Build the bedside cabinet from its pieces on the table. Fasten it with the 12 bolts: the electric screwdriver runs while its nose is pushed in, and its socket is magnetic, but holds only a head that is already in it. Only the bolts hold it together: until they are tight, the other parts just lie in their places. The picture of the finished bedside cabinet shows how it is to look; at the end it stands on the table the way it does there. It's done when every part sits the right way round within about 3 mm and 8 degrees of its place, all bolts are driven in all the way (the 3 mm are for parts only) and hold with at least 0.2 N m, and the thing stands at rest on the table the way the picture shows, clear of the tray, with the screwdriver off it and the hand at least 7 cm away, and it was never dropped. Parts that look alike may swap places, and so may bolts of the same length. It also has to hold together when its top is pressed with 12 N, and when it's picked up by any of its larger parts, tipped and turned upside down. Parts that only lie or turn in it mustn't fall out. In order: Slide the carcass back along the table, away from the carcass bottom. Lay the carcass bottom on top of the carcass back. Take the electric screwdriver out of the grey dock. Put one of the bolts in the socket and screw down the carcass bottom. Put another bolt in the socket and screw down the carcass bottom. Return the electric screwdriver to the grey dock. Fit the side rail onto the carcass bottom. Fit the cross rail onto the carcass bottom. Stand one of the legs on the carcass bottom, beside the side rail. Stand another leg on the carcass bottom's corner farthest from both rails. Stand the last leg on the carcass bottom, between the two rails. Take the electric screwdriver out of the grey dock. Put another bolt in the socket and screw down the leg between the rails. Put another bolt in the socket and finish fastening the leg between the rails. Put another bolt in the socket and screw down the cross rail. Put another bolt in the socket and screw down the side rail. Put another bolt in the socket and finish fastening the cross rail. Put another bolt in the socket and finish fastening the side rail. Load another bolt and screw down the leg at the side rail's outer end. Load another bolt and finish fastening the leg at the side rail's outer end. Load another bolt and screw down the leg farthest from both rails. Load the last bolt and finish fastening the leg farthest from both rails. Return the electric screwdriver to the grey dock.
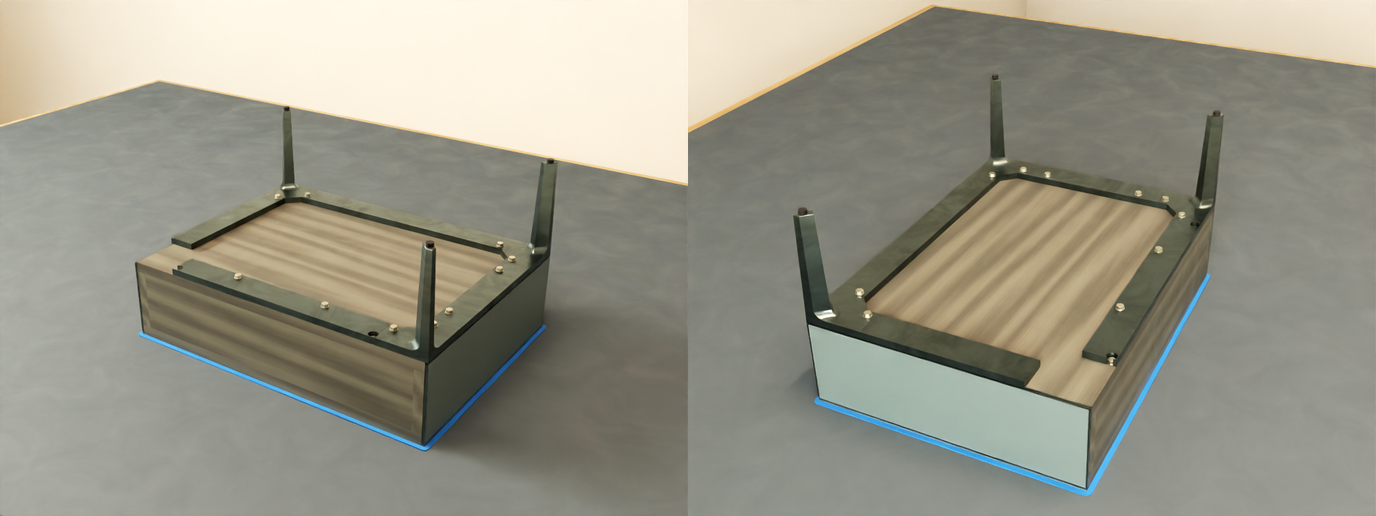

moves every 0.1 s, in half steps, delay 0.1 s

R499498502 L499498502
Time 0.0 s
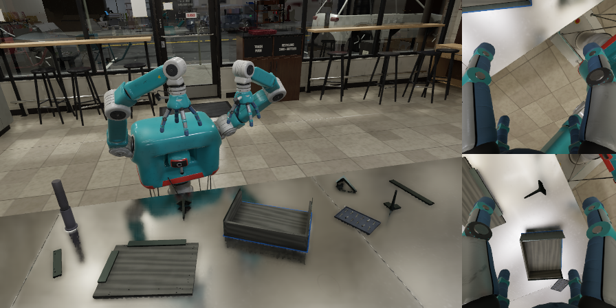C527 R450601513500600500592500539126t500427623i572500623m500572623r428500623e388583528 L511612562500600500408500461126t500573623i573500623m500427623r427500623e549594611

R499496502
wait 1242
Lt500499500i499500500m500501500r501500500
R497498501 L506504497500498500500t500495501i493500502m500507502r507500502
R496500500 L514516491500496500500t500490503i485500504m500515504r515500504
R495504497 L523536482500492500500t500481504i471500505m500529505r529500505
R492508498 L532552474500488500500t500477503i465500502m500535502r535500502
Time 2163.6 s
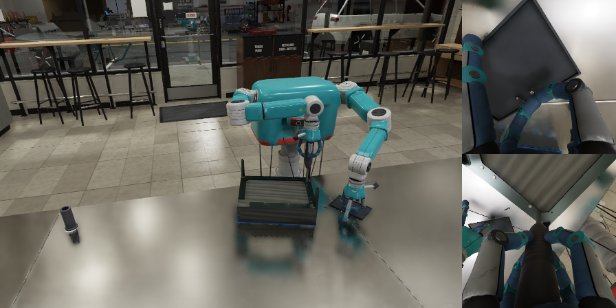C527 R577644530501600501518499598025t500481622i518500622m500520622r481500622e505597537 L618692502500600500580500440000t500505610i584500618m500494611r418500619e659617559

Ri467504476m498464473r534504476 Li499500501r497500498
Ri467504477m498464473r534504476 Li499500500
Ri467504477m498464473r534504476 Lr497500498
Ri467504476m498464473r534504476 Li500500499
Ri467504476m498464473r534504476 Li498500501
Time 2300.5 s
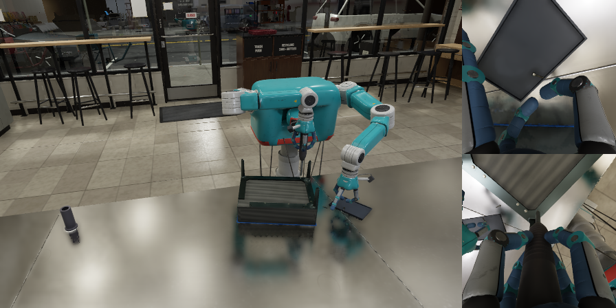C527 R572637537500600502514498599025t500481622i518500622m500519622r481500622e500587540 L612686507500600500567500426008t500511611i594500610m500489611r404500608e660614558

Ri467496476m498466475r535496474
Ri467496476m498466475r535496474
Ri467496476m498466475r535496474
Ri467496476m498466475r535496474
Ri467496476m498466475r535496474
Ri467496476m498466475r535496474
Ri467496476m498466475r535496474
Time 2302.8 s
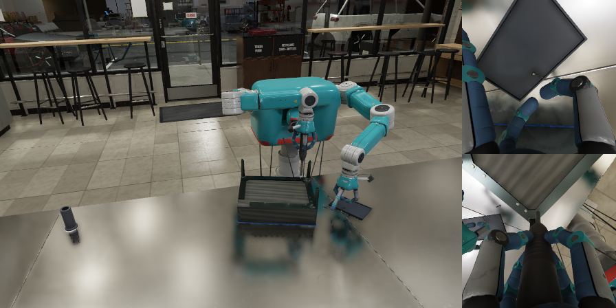C527 R572638536500600502514498599025t500481622i518500622m500519622r481500622e500588540 L612686507500600500567500426008t500511611i594500610m500489611r404500608e660614558

R501498503i467496476m498466475r535496474
R503498504i467496476m498466475r535496474
R503498504i467496476m498466475r535496474
R501500503i467496476m498466476r535496475
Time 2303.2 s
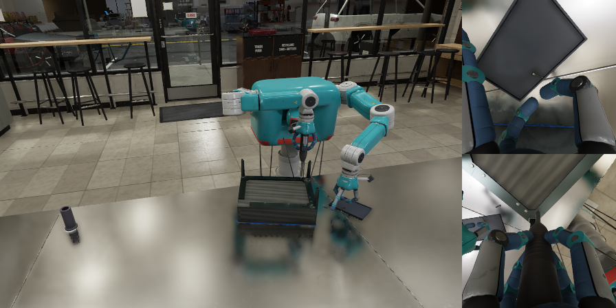C527 R573638537500600502514498599025t500481622i518500622m500519622r481500622e500588540 L612686507500600500567500426008t500511611i594500610m500489611r404500608e660614558

R501502503i467496476m498466476r535496475
R499496502t500526484i467496476m498466475r535496474
Rt500525484i467496476m498466475r535496474
Rt500526484i467496476m498466475r535496474
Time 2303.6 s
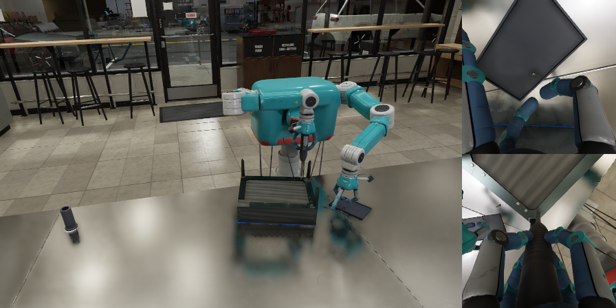C527 R573638537500600502514498599025t500481622i518500622m500519622r481500622e500588540 L612686507500600500567500426008t500511611i594500610m500489611r404500608e660614558

Ri467496476m498466476r535496475
R501496503i467496476m498466476r535496475
Ri467496476m498466476r535496475
Ri467496476m498466476r535496475
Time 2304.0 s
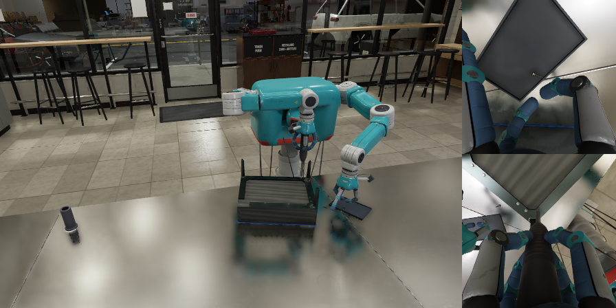C527 R573638537500600502514498599025t500481622i518500622m500519622r481500622e500588540 L612686507500600500567500426008t500511611i594500610m500489611r404500608e660614558

Ri467496476m498466476r535496475
Ri467496475m498466475r535496474
Ri467496475m498466475r535496474
Ri467496476m498466476r535496475
R501492503i467496476m498466475r535496474
R500490504i467496476m498466475r535496474
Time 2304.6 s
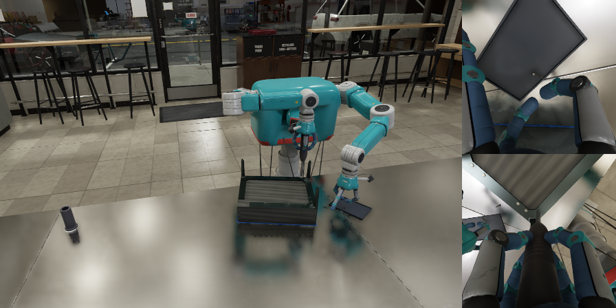C527 R573638537500600502514498599025t500481622i518500622m500519622r481500622e500588540 L612686507500600500567500426008t500511611i594500610m500489611r404500608e660614558

R500488504i467496475m498466475r535496474
Ri467496475m498466475r535496474
R501492503i467496475m498466475r535496474
Ri467496476m498466476r535496475
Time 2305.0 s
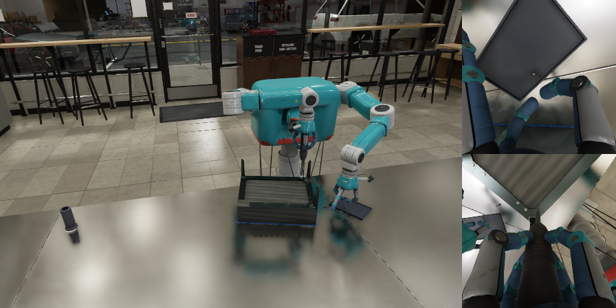C527 R573637537500600502514498599025t500481622i518500622m500519622r481500622e500587540 L612686507500600500567500426008t500511611i594500610m500489611r404500608e660614558

Ri467496476m498466476r535496475
Ri467496475m498466475r535496474
Ri467496475m498466475r535496474
Ri467496475m498466475r535496474
Ri467496475m498466475r535496474
Ri467496475m498466475r535496474
Ri467496475m498466475r535496474
Ri467496475m498466475r535496474
Ri467496475m498466475r535496474
Ri467496475m498466475r535496474
Ri467496475m498466475r535496474
Ri467496475m498466475r535496474
Ri467496475m498466475r535496474
Ri467496475m498466475r535496474
Ri467496475m498466475r535496474
Ri467496475m498466475r535496474
Ri467496475m498466475r535496474
Ri467496475m498466475r535496474
Ri467496475m498466475r535496474
R497496501i467496475m498466475r535496474
R496498500i467496475m498466475r535496474
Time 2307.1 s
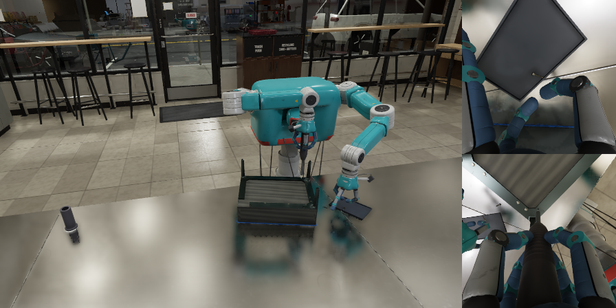C527 R573637537500600502514498599025t500481622i518500622m500519622r481500622e500587540 L612686507500600500567500426008t500511611i594500610m500489611r404500608e660614558

R496498500i467496475m498466475r535496474
R497498501i467496475m498466475r535496474
R499498502i467496475m498466475r535496474
Ri467496475m498466475r535496474
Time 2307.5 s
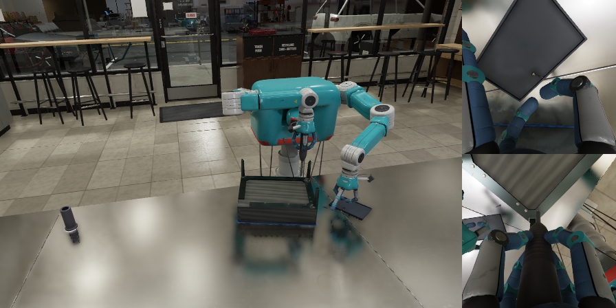C527 R572638537500600502514498599025t500481622i518500622m500519622r481500622e500588540 L612686507500600500567500426008t500511611i594500610m500489611r404500608e660614558

R499498502i467496475m498466475r535496474
R499498502i467496475m498466475r535496474
R499498502i467496475m498466475r535496474
R499500502i467496475m498466475r535496474
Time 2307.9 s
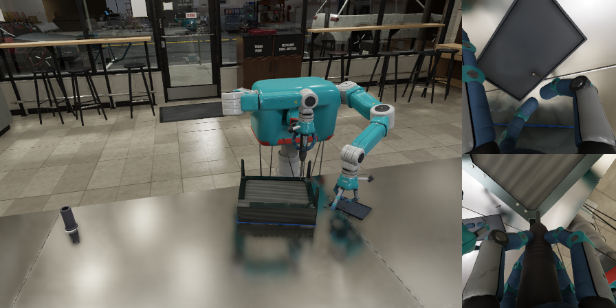C527 R572638537500600502514498599025t500481622i518500622m500519622r481500622e500588540 L612686507500600500567500426008t500511611i594500610m500489611r404500608e660614558

R499502502i467496475m498466475r535496474
R500502500i467496476m498466475r535496474
R502504501i467496476m498466475r535496474
R501504503t500526483i467496476m498466475r535496474
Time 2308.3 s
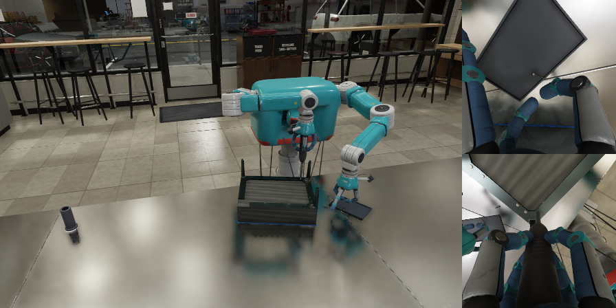C527 R572639536500600502514498599025t500481622i518500622m500519622r481500622e500589540 L612686507500600500567500426008t500511611i594500610m500489611r404500608e660614558

R500502504i467496475m499466475r535496474
Ri467496475m499466475r535496474
Rt500526484i467496476m499466475r535496474
Ri467496476m499466475r535496474
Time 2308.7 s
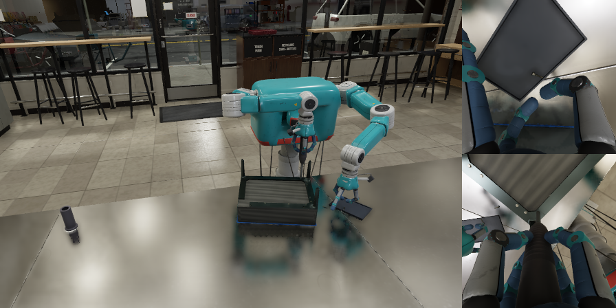C527 R572641537500600502514498599025t500481622i518500622m500519622r481500622e500589539 L612686507500600500567500426008t500511611i594500610m500489611r404500608e660614558

Ri467496476m499466475r535496474
Ri467496476m499466476r535496475
Ri467496475m499466475r535496474
Ri467496475m499466475r535496474
Ri467496475m499466475r535496474
Ri467496476m499466476r535496475
R501498503i467496476m499466476r535496475
R501502503i467496475m499466475r535496474
R499506502i467496476m499466475r535496474
R499510502i467496476m499466475r535496474
Rt500525484i467496476m499466475r535496474
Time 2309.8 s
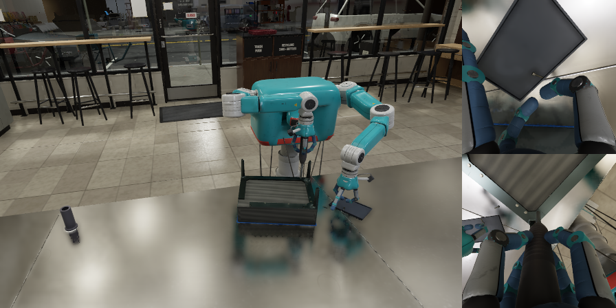C527 R572641537500600502514498599025t500481622i518500622m500519622r481500622e500590539 L612685507500600500567500426008t500511611i594500610m500489611r404500608e660614558

R499506502i467496476m499466475r535496474
Ri467496476m499466475r535496474
Rt500526484i467496476m499466476r535496474
Ri467496476m499466476r535496474
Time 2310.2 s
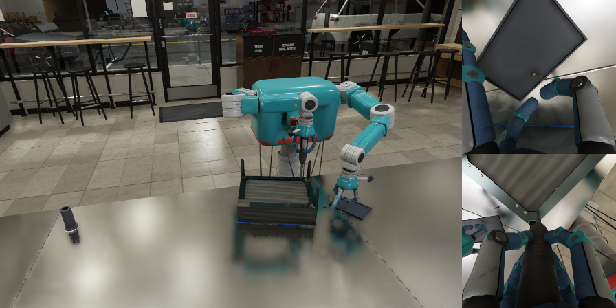C527 R572642537500600502514498599025t500481622i518500622m500519622r481500622e500590539 L612686507500600500567500426008t500511611i594500610m500489611r404500608e660614558

R499506502i467496476m499466475r535496474e500524496
R498508504t500525484i467496476m499466475r535496474
R499510502i467496476m499466475r535496474
R499508502i467496476m499466475r535496474
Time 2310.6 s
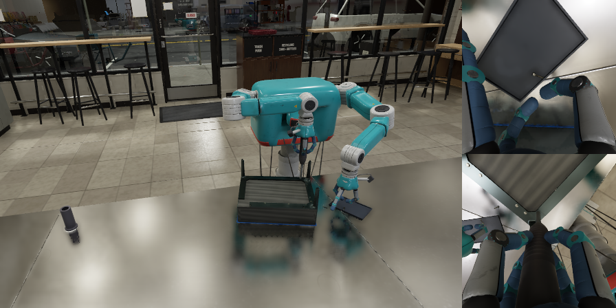C527 R572642537500600502514498599025t500481622i518500622m500519622r481500622e500593539 L612686507500600500567500426008t500511611i594500610m500489611r404500608e660614558

Ri467496476m499466475r535496474
R499510502i467496476m499466475r535496474
Ri467496476m499466475r535496474
R499510502i467496476m499466475r535496474
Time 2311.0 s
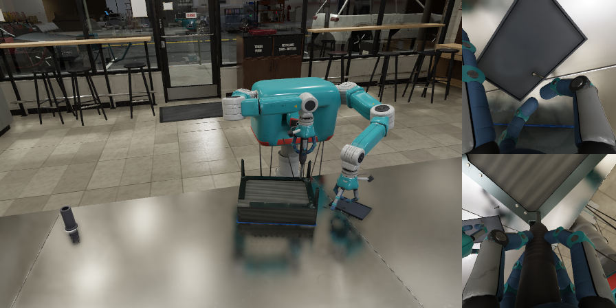C527 R573642537500600501514499599025t500481622i518500622m500519622r481500622e500593539 L612686507500600500567500426008t500511611i594500610m500489611r404500608e660614558

Ri467496476m499466475r535496474
Ri467496476m499466475r535496474
R497510501i467496476m499466475r535496474
Ri467496476m499466475r535496474
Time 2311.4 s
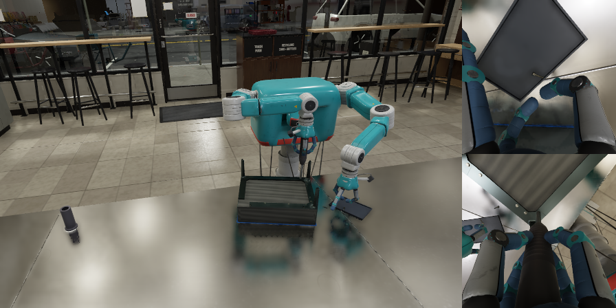C527 R573642537500600501514499599025t500481622i518500622m500519622r481500622e500593539 L612686507500600500567500426008t500511611i594500610m500489611r404500608e660614558

Ri467496476m499466475r535496474
R498510504i467496476m499466475r535496474
Ri467496476m499466475r535496474
R497510501i467496476m499466475r535496474
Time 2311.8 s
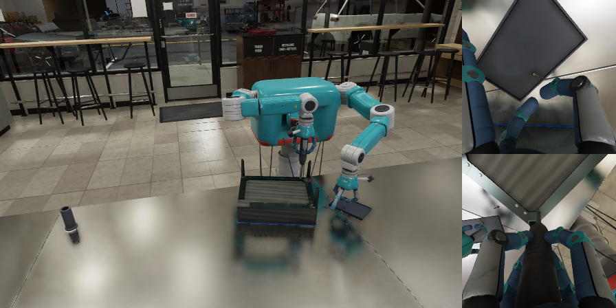C527 R573643537500600501514499599025t500481622i518500622m500519622r481500622e500593539 L612686507500600500567500426008t500511611i594500610m500489611r404500608e660614558

R497510501i467496476m499466475r535496474
Ri467496476m499466475r535496474
R499512502i467496476m499466475r535496474
Ri467496476m499466475r535496474
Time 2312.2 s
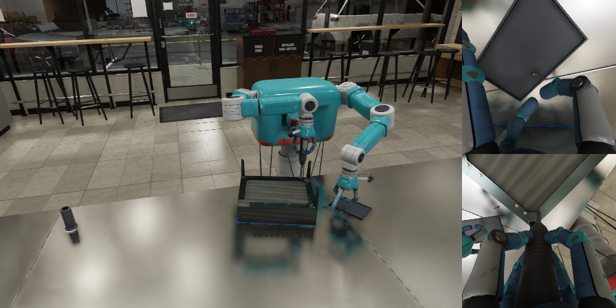C527 R573643537500600501514499599025t500481622i518500622m500519622r481500622e500593539 L612686507500600500567500426008t500511611i594500610m500489611r404500608e660614558

Ri467496476m499466475r535496474
Ri467496476m499466476r535496474
Ri467496476m499466476r535496474
Ri467496476m499466476r535496474
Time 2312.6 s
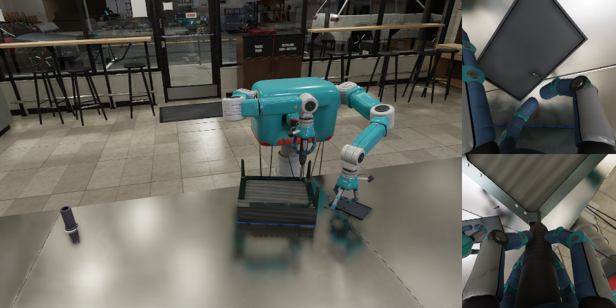C527 R573643537500600501514499599025t500481622i518500622m500519622r481500622e500593539 L612686507500600500567500426008t500511611i594500610m500489611r404500608e660614558

Ri467496476m499466475r535496474
Ri467496476m499466475r535496474
R496512503i467496476m499466476r535496474
Ri467496476m499466476r535496474
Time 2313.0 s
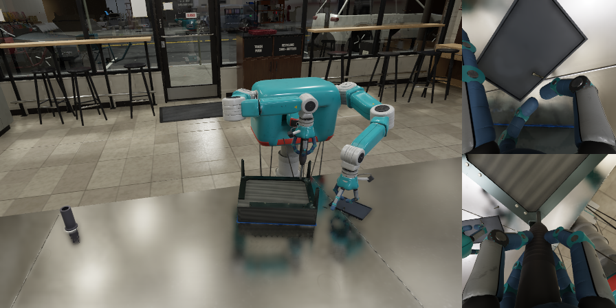C527 R573643537500600501514499599025t500481622i518500622m500519622r481500622e500593539 L612686507500600500567500426008t500511611i594500610m500489611r404500608e660614558

Ri467496476m499466475r535496474
Ri467496476m499466475r535496474
Ri467496476m499466476r535496474
Ri467496476m499466475r535496474
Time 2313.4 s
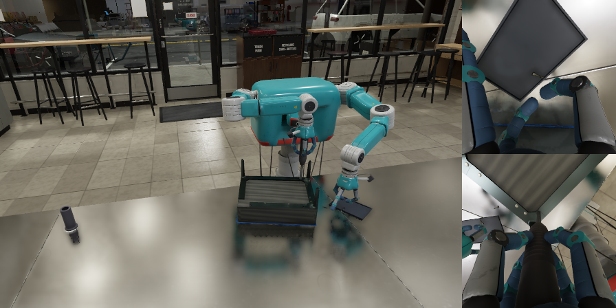C527 R572643537500600501514499599025t500481622i518500622m500519622r481500622e500593539 L612686507500600500567500426008t500511611i594500610m500489611r404500608e660614558

Ri467496476m499466475r535496474
R499512502i467496476m499466475r535496474
Ri467496476m499466475r535496474
Ri467496476m499466476r535496474
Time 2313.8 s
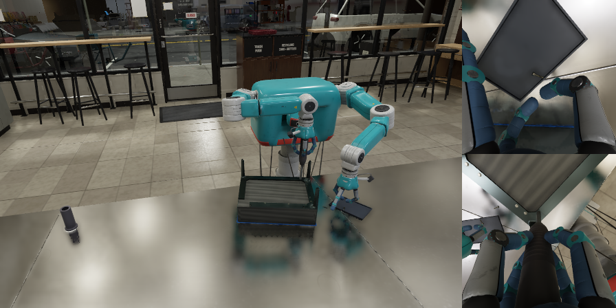C527 R573643537500600501514499599025t500481622i518500622m500519622r481500622e500593539 L612686507500600500567500426008t500511611i594500610m500489611r404500608e660614558

R497510501i467496476m499466476r535496474
Ri467496476m499466476r535496474
R497512501i467496476m499466476r535496474
Ri467496476m499466476r535496474
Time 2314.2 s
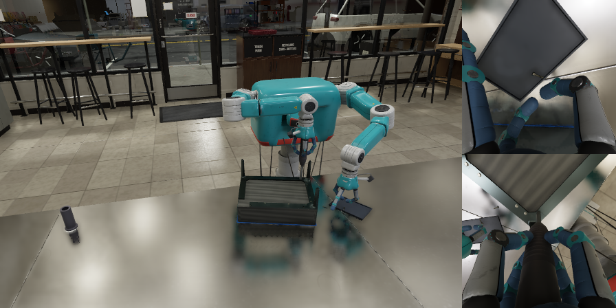C527 R573643537500600501514499599025t500481622i518500622m500520622r481500622e500593539 L612686507500600500567500426008t500511611i594500610m500489611r404500608e660614558

Ri467496476m499466476r534496475
Ri467496476m499466476r535496475
Ri467496476m499466476r535496474
Ri467496476m499466476r535496474
Ri467496476m499466475r535496474
Ri467496476m499466475r535496474
Ri467496476m499466475r535496474
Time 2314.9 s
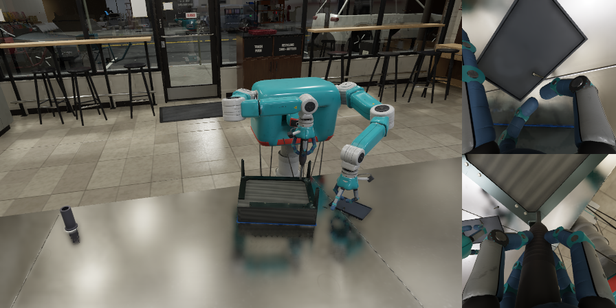C527 R573643537500600501514499599025t500481622i518500622m500520622r481500622e500593539 L612686507500600500567500426008t500511611i594500610m500489611r404500608e660614558

Ri467496476m499466475r535496474
Ri467496476m499466475r535496474
Ri467496476m499466475r535496474
Ri467496476m499466475r535496474
Ri467496476m499466475r535496474
Ri467496476m499466475r535496474
Ri467496476m499466475r535496474
Ri467496476m499466475r535496474
Ri467496476m499466475r535496474
Ri467496476m499466475r535496474
Ri467496476m499466475r535496474
Ri467496476m499466475r535496474
Ri467496476m499466475r535496474
Ri467496476m499466475r535496474
Ri467496476m499466475r535496474
Ri467496476m499466475r535496474
Ri467496476m499466475r535496474
Ri467496476m499466475r535496474
Ri467496476m499466475r535496474
Ri467496476m499466475r535496474
Ri467496476m499466475r535496474
Ri467496476m499466475r535496474
Ri467496476m499466475r535496474
Ri467496476m499466475r535496474
Ri467496476m499466475r535496474
Ri467496476m499466475r535496474
Ri467496476m499466475r535496474
Ri467496476m499466475r535496474
Ri467496476m499466475r535496474
Ri467496476m499466475r535496474
Ri467496476m499466475r535496474
Ri467496476m499466475r535496474
Ri467496476m499466475r535496474
Ri467496476m499466475r535496474
Ri467496476m499466475r535496474
Ri467496476m499466475r535496474
Ri467496476m499466475r535496474
Ri467496476m499466475r535496474
Rt500525485i467496476m499466476r535496474
Ri467496476m499466476r535496474
Ri467496476m499466475r535496474
Ri467496476m499466475r535496474
Ri467496476m499466475r535496474
Ri467496476m499466475r535496474
Ri467496476m499466475r535496474
Ri467496476m499466475r535496474
Ri467496476m499466475r535496474
Ri467496476m499466475r535496474
Ri467496476m499466475r535496474
Ri467496476m499466475r535496474
Ri467496476m499466475r535496474
Ri467496476m499466475r535496474
Ri467496476m499466475r535496474
Ri467496476m499466475r535496474
Ri467496476m499466475r535496474
Ri467496476m499466475r535496474
Ri467496476m499466475r535496474
Ri467496476m499466475r535496474
Ri467496476m499466475r535496474
Ri467496476m499466475r535496474
Ri467496476m499466475r535496474
Ri467496476m499466475r535496474
Ri467496476m499466475r535496474
Ri467496476m499466475r535496474 L500502500
Ri467496476m499466475r535496474 L500510500500498500500
Ri467496476m499466475r535496474 L500520500500494500500
Ri467496476m499466475r535496474 L500528500500494500500
Ri467496476m499466475r535496474 L502534501500494500500
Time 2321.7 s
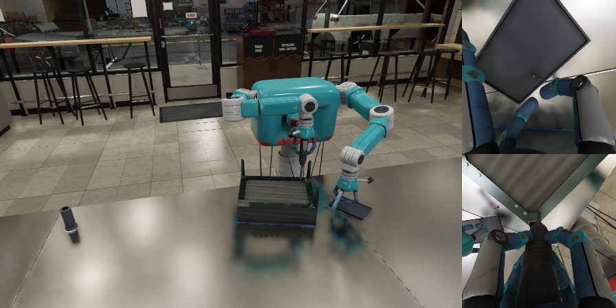C527 R573643537500600501514499599025t500481622i518500622m500520622r481500622e500593539 L612689507500600500569500428008t500511611i594500610m500489611r404500608e659617558

Ri467496476m499466475r535496474 L504534502500494500500
Ri467496476m499466475r535496474 L502526501
Ri467496476m499466476r535497474 L499518502
Ri467496476m499466476r535497474 L500512500
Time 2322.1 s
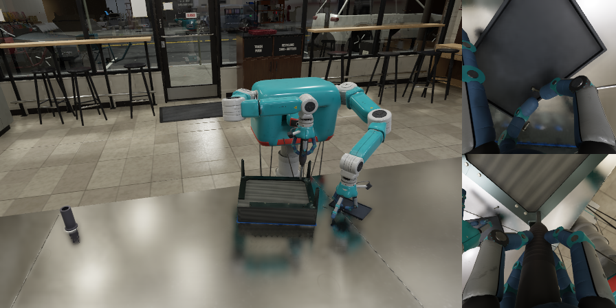C527 R573643537500600501514499599025t500481622i518500622m500520622r481500622e500593539 L612696507500600500572500430008t500511611i594500610m500489611r404500608e658621559

Ri467496476m499466475r535497474 L500508500
Ri467496476m499466475r535497474 L500504500
Ri467496476m499466475r535497474
Ri467496476m499466475r535497474 Lm500500501
Ri467496476m499466475r535497474
Ri467496476m499466475r535497474
Ri467496476m499466475r535497474 Lm500500502
Ri467496476m499466475r535497474 Lt500501502
Ri467496476m499466475r535497474
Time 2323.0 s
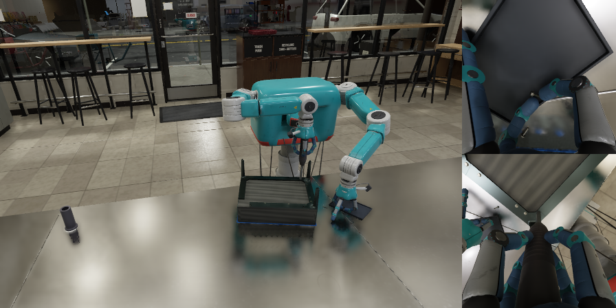C527 R573643537500600501514499599025t500481622i518500622m500520622r481500622e500593539 L612697507500600500572500430006t500510611i594500610m500491611r404500608e658621559

Ri467496476m499466475r535497474 Lm500499502
Ri467496476m499466475r535497474 Lt500502502
Ri467496476m499466475r535497474
Ri467496476m499466475r535497474 Lm500498502
Ri467496476m499466475r535497474
Ri467496476m499466475r535497474
Ri467496476m499466475r535497474
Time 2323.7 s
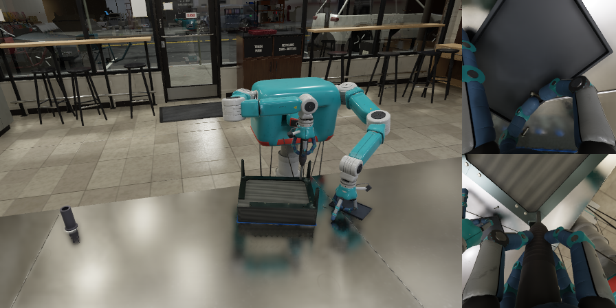C527 R573643537500600501514499599025t500481622i518500622m500520622r481500622e500593539 L612697507500600500572500430006t500510611i594500610m500491611r404500608e658621559

Ri467496476m499466475r535497474
Ri467496476m499466475r535497474 Lm500497503
Ri467496476m499466475r535497474 Lt500503503
Ri467496476m499466475r535497474
Ri467496476m499466475r535497474
Ri467496476m499466475r535497474 Lm500496503
Ri467496476m499466475r535497474
Ri467496476m499466475r535497474
Ri467496476m499466475r535497474 Lt500496501i502500498m500504501
Ri467496476m499466476r535497474
Ri467496476m499466476r535497474 Lt500495500m500505500
Ri467496476m499466475r535497474 Lt500499500m500501500
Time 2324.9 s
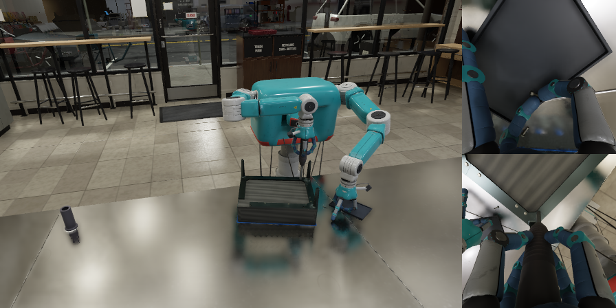C527 R573643537500600501514499599025t500481622i518500622m500520622r481500622e500593539 L612697507500600500572500430000t500507611i594500610m500493611r404500608e658621559

Ri467496476m499466475r535497474 Lt500498498i502500499m500503497r502500501
Ri467496476m499466476r535497474 Li499500501m500505496r505500504
Ri467496476m499466476r535497474 L501502503i497500502r505500504
Ri467496476m499466476r535497474 L499498502t500497499i496500503m500504498r504500503
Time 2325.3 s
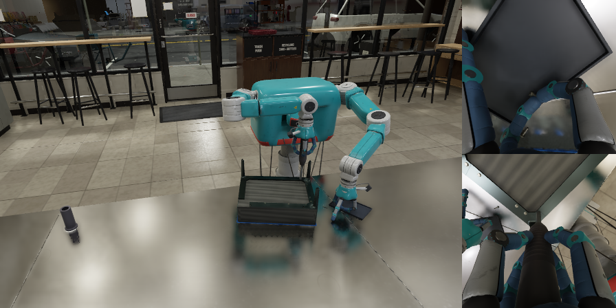C527 R573643537500600501514499599025t500481622i518500622m500520622r481500622e500593539 L612698507500600500572500430000t500506610i594500611m500494610r406500610e658621559

Ri467496476m499465475r535497474 L499492502i496500503r504500503
Ri467496477m499465476r535497474 L499486502i495500504r504500503
Ri467496477m499465476r535497474 L501480503t500497498i495500504m500505497r504500503
Ri467496477m499465476r535497474 L501478503t500497498i494500504m500507496r505500503
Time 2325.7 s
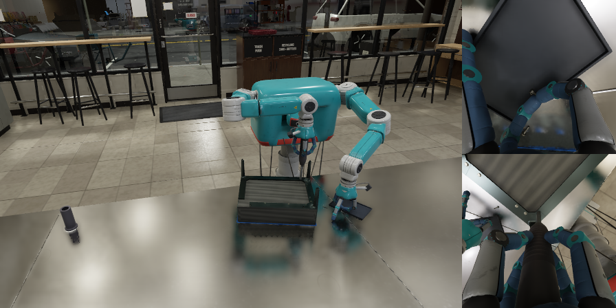C527 R573643537500600501514499599025t500481622i518500622m500520622r481500622e500593539 L612696507500600500571500430000t500505610i590500614m500494611r411500614e659620559

Ri467496476m499465475r535497474 L500476500t500496497i495500503m500507495r506500504
Ri467496476m499465475r535497473 L501476498i495500503r506500503
Ri467496476m499465475r535497473 L501480498i495500503m500507495r505500503
Ri467496476m499465475r535497474 Li494500503r505500503
